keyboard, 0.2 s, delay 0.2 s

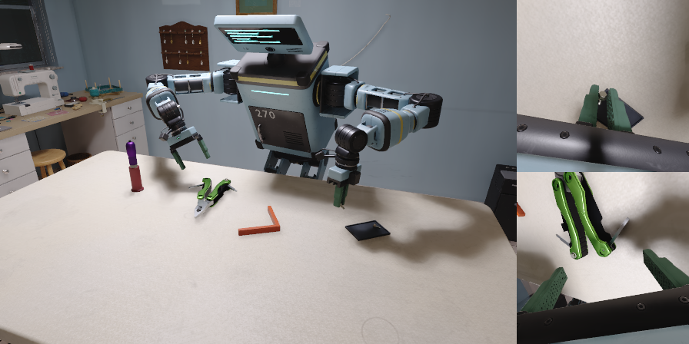R -247 490 1217, 43 88 -18, -86 46 20, 110. L 253 511 928, -7 100 0, 71 5 70, 14. Base. Camera 601, 0 40 91, 100 0 0

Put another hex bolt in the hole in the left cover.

L> a45 r2 w12 i3 q2 j6 x14
